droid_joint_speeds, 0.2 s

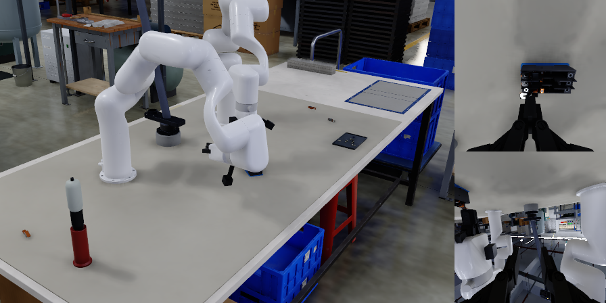R joints 19 39 -25 97 37 121 18, 395 -209 156, -84 46 -27, -50 -86 9, 33. L joints 38 12 9 130 -2 39 101, 372 -9 78, -2 -1 -100, 79 -61 -1, 0. Camera 1234 -1352 788, -52 75 -41, 82 58 2

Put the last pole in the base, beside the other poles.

[0.00, 0.00, 0.00, 0.00, 0.00, 0.00, 0.00, 0.63, 0.00, 0.03, 0.00, -0.04, -0.01, 0.01, 0.00, 1.00]
